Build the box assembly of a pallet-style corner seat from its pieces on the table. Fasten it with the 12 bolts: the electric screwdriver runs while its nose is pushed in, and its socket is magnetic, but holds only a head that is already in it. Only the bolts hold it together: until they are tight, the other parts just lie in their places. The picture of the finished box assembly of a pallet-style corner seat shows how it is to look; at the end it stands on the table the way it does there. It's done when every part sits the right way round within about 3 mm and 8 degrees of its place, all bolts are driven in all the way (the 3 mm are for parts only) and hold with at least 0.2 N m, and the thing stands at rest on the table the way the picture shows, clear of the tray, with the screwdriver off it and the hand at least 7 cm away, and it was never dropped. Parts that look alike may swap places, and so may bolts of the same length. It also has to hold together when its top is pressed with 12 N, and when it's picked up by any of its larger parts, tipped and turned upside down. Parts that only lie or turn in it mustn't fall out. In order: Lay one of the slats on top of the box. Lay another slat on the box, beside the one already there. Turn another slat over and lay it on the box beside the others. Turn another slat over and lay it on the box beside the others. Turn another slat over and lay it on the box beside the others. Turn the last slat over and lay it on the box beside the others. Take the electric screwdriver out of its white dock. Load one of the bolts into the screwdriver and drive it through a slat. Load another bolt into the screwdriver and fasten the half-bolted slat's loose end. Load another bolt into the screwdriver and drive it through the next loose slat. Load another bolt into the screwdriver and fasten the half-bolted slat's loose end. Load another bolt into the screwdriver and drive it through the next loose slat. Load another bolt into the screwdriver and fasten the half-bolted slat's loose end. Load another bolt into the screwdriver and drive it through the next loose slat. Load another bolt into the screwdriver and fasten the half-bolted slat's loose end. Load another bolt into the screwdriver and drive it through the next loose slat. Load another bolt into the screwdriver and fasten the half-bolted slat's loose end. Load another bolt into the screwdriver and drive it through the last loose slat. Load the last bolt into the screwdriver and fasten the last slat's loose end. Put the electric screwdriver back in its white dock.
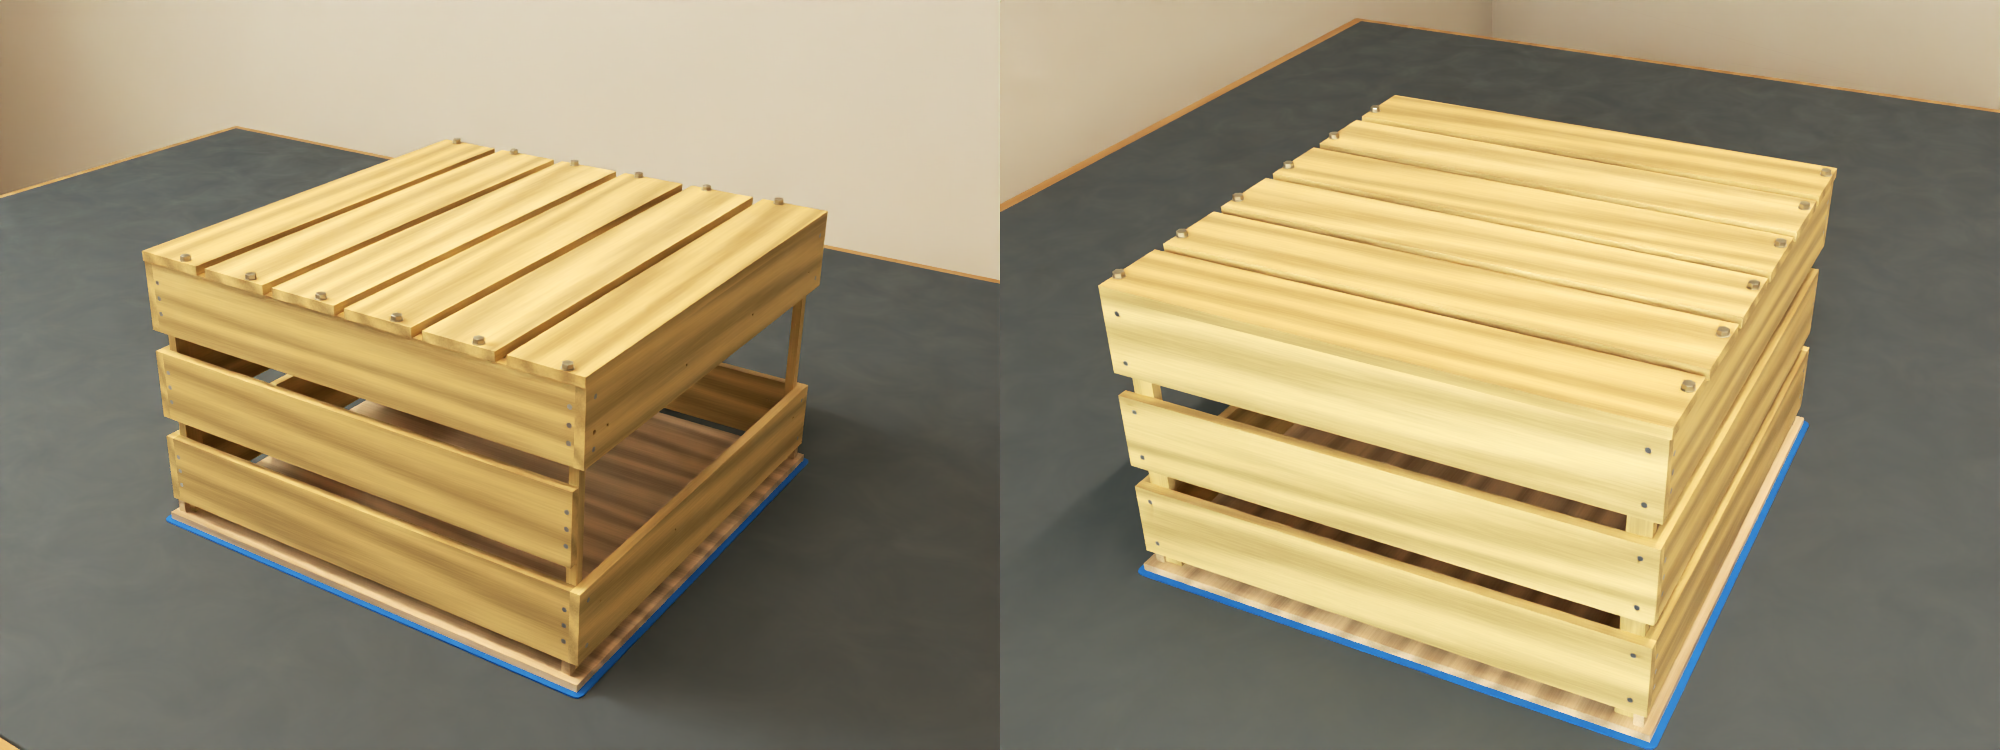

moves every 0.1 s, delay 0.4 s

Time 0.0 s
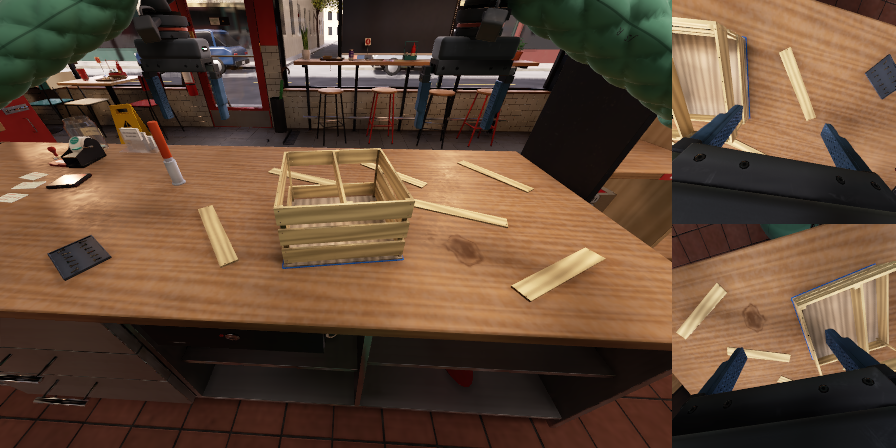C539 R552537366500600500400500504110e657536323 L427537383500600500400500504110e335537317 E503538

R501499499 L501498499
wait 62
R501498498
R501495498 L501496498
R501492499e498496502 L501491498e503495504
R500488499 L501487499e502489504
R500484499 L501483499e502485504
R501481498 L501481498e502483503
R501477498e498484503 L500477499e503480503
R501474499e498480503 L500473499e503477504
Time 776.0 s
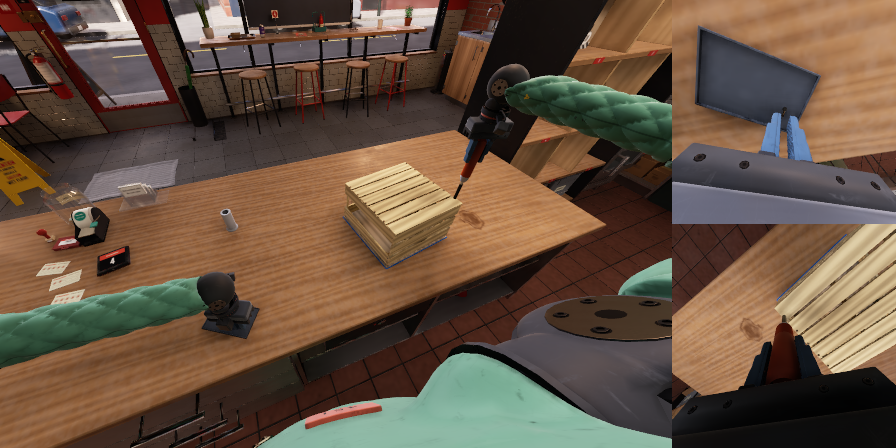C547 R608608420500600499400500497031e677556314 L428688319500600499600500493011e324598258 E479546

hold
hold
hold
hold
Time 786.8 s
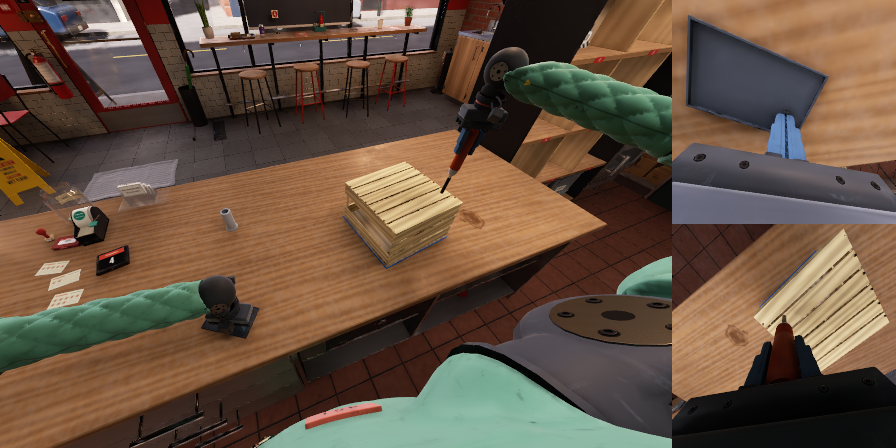C547 R593598416490599499401490498031e676558316 L427691319500600499600500495001e324599258 E479546

R473499491500501509500 L501496500e503496504
R473500491500501509500e497509505 L502491503500499500500
R475500492501501509500 L506486508501494499500e504497509
R475502491500501509500e497515505 L510483511500487498500
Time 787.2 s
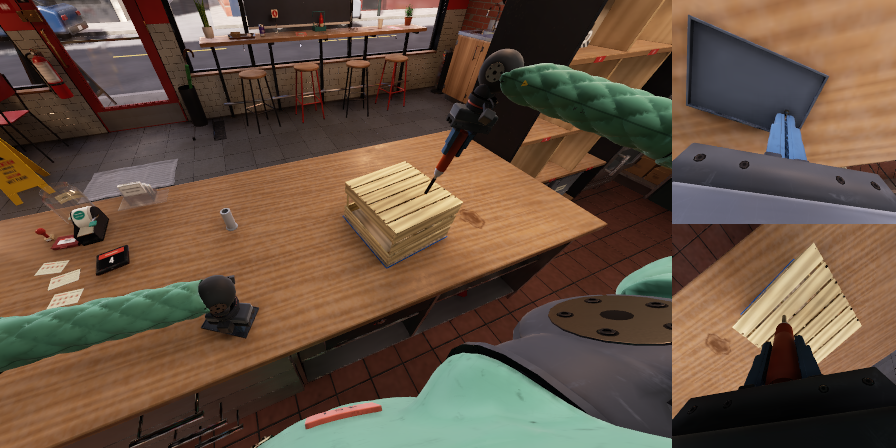C547 R583597413479598500402479499031e676558316 L427691319500600499600500495002e324599258 E479546

R476498492501501509500 L514477517499478497500
R474503491500501509500 L517479521498469496500
R475500493500501509500 L518480524498463495500e513508515
R474502492500501509500e496514507 L519484524497458495500
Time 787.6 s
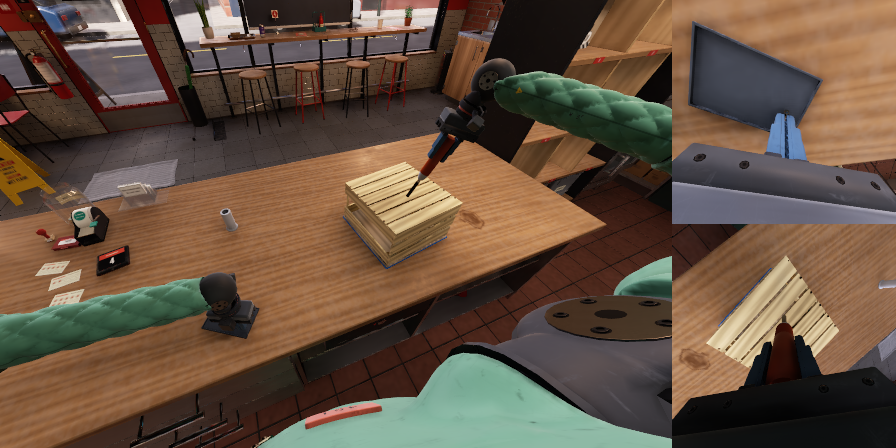C547 R571600410466594500406466500031e676558316 L429689320500600499600500499002e325600259 E479546

R475502492501501509500 L520484525496455495500
R476502492501501509500 L520486524495456495500e516516514
R476500493501501508500e495516507 L520483525494455495500
R478503493500501507500 L520486524493456495500
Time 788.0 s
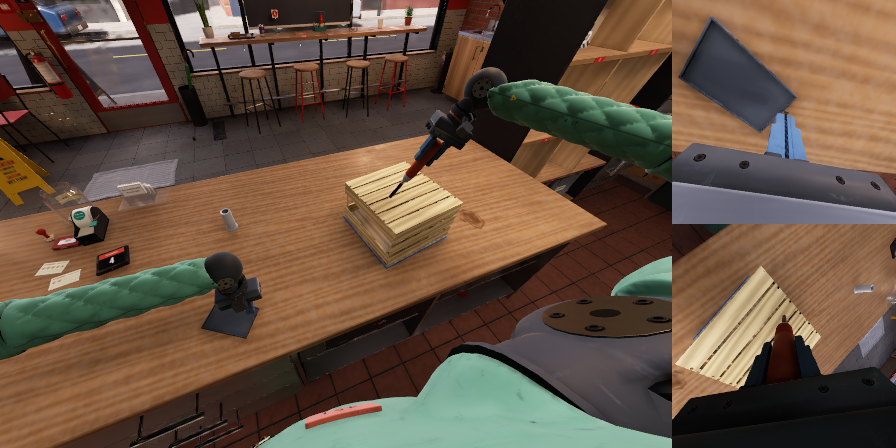C547 R560601407454589501411454502030e676560316 L436680329506600498592495540002e328602264 E479546

R479505493500500508500 L521488523493456495500
R480501494501500508500 L520485525492456495500
R481503494500501506500 L521486525490456495500e521514517
R483503495500501505500 L521486525489456495500
